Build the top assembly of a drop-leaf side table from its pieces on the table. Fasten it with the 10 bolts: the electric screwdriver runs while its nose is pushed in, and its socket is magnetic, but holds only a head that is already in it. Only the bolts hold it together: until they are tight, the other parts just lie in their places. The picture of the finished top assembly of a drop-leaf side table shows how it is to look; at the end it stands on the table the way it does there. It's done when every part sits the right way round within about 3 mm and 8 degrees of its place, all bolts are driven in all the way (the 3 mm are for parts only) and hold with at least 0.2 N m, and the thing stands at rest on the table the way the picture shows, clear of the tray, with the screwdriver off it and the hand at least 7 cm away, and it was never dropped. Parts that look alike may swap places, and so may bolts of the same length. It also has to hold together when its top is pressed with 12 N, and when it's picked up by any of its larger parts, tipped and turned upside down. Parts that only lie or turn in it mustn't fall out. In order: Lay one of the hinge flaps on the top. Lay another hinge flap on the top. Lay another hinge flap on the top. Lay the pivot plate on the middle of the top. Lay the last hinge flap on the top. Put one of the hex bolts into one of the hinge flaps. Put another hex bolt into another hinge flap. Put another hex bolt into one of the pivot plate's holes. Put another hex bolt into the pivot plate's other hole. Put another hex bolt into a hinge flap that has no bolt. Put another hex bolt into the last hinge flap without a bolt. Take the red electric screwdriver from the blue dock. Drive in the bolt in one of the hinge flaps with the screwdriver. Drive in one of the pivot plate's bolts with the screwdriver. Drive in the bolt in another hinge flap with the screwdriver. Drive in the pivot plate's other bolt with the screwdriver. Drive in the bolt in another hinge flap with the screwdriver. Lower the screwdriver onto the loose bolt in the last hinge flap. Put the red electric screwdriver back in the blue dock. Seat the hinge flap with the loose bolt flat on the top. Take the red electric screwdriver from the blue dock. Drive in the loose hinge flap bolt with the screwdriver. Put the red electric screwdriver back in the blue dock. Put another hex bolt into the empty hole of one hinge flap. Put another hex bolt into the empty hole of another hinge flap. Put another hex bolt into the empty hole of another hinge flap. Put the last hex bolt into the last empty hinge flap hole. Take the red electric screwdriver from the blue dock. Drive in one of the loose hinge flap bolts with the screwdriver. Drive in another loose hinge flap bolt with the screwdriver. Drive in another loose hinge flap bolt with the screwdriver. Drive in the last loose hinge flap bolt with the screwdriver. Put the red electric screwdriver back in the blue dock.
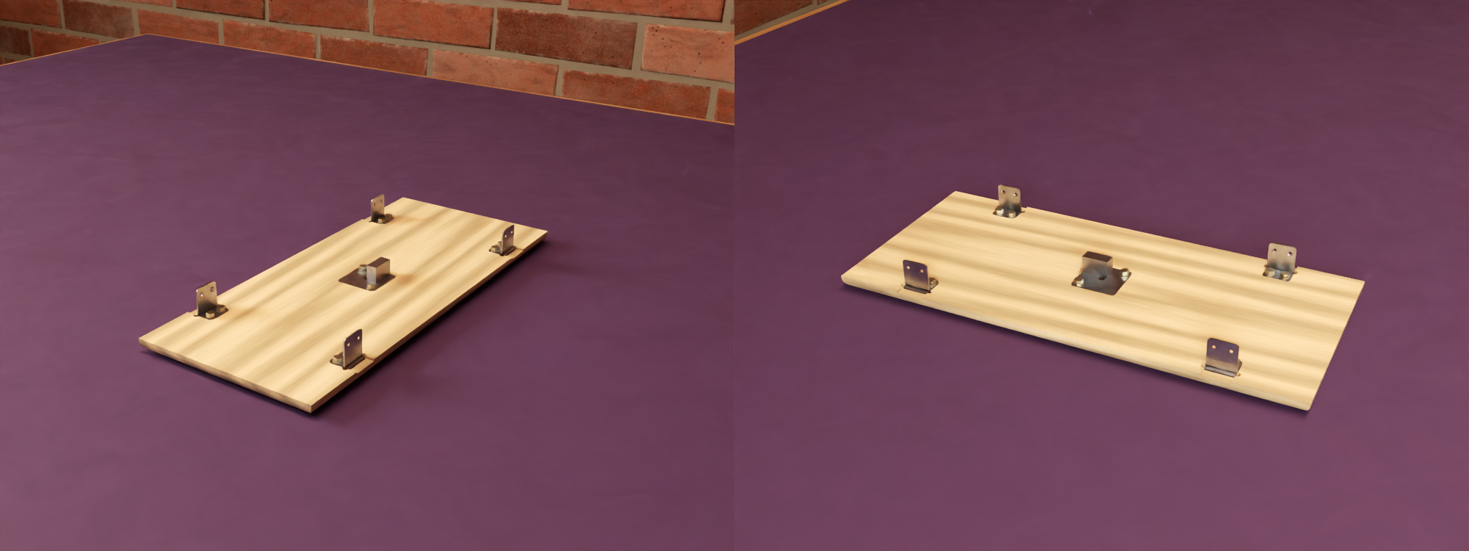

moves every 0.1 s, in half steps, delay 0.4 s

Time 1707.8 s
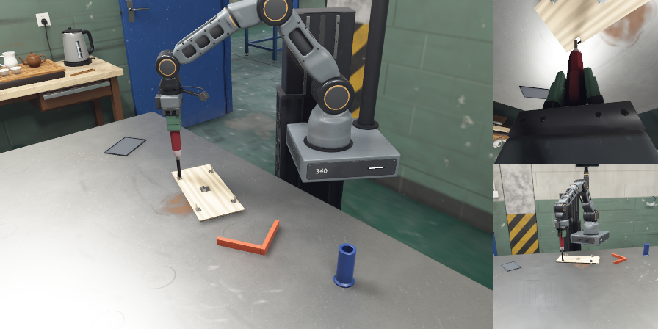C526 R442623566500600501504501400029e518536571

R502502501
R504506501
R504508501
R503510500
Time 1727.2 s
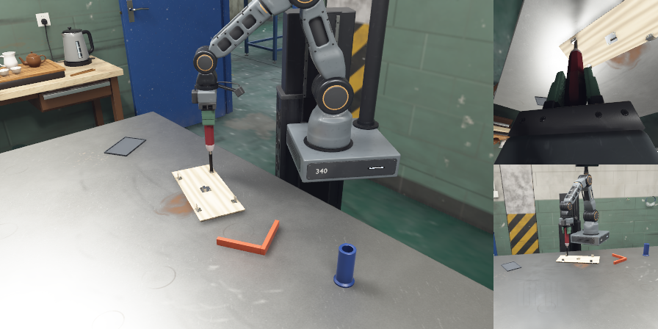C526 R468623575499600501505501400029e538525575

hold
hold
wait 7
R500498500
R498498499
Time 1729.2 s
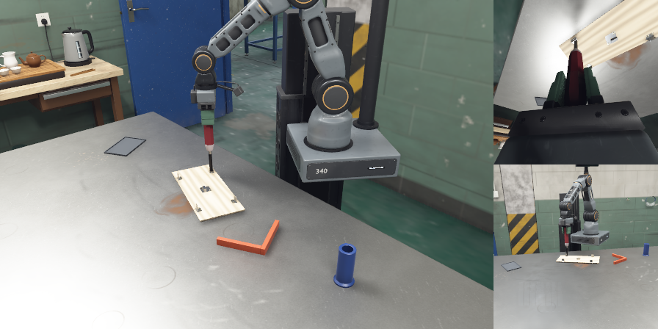C526 R467623575500600501504501400029e537525575

R503500497
R506500500
R504500501
R503500503
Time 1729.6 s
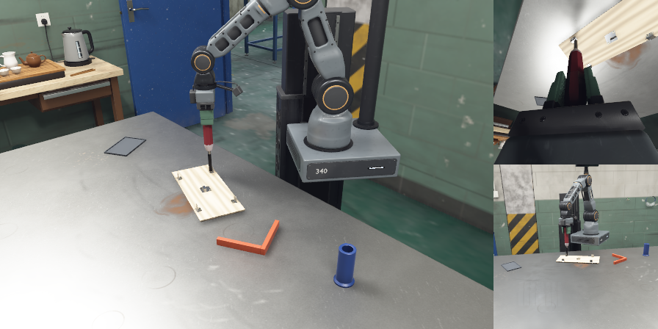C526 R467622574500600501505501400029e537525575

R502500504
R497500503
R496498499
R496498499
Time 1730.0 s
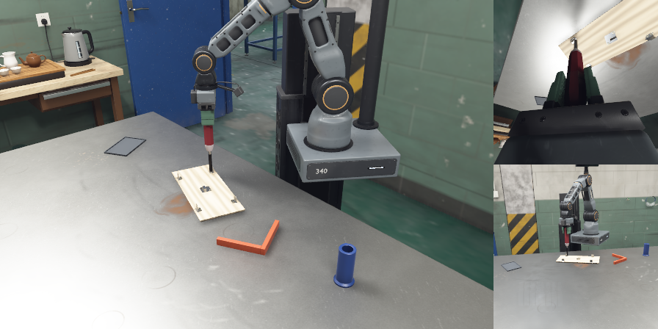C526 R468623574499600501505501400029e538525575

hold
R500498500499500502500
R500500500
R500500500
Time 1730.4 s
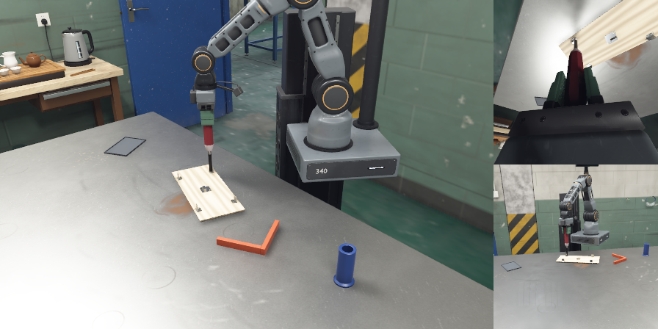C526 R467623574500600501505501400029e537525575

R501500498
hold
hold
hold
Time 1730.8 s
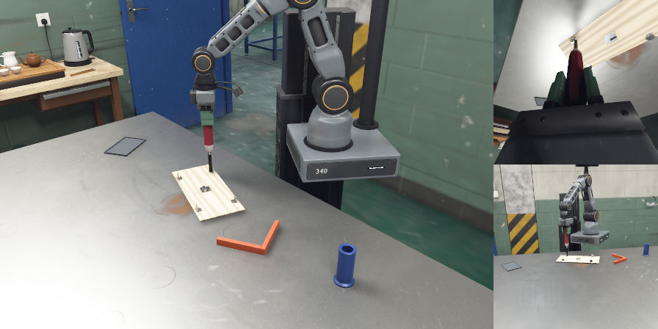C526 R467623575500600500505500400029e537525575

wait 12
R500500500
R500502500
R498506499
R498508499
R500510500
R500512500
R501514498
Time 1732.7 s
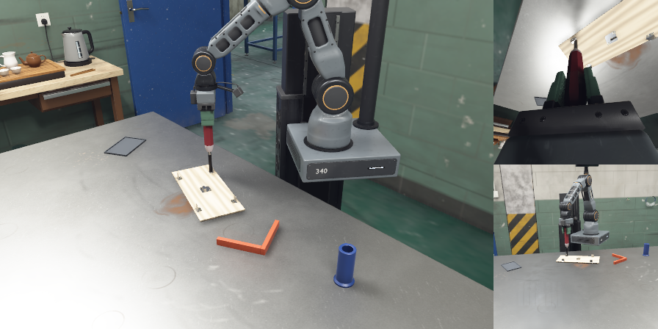C526 R467623574500600501505501400029e537525575

R501514498
R501516498
R500516500
R500518500
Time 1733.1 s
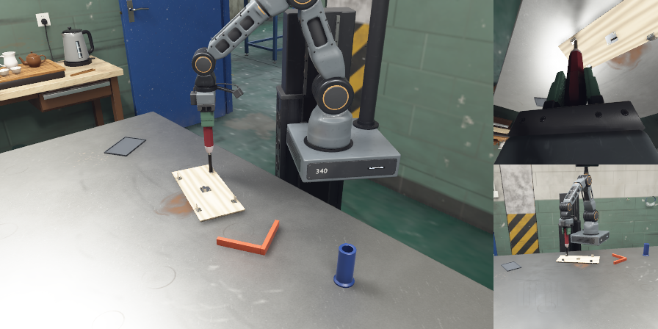C526 R467624575500600500505501400029e536526575

hold
R500518500
R498518499
hold
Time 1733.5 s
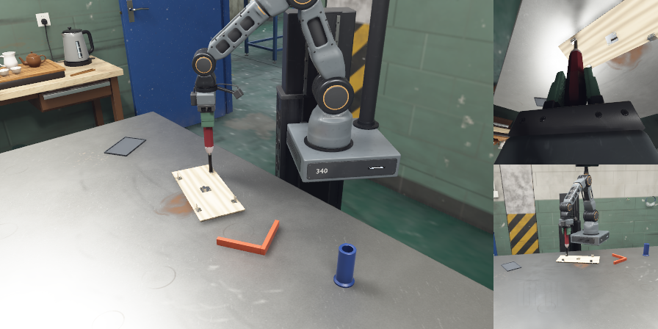C526 R467624574500600501505501400029e536526575

R498520499
hold
R500520500
hold
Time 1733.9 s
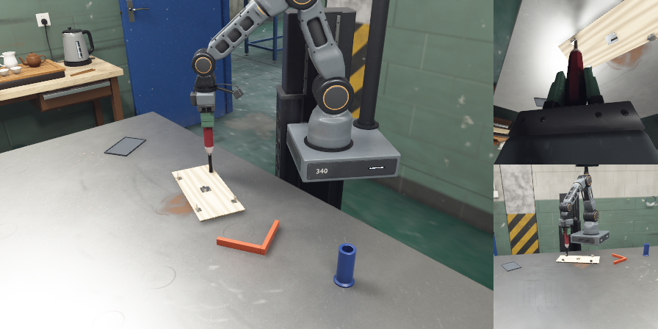C526 R467624574500600501505501400029e536526575

hold
R501520498
hold
hold
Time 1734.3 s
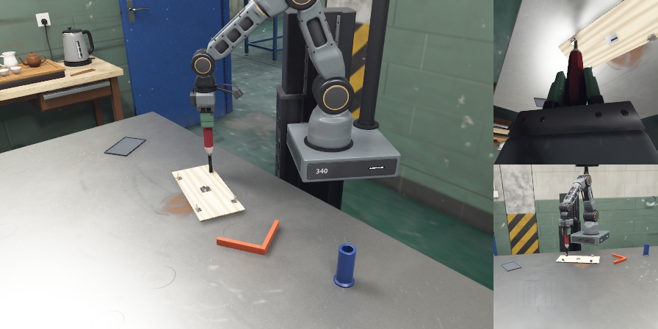C526 R467625575500600501505500400029e536526575

hold
hold
hold
hold
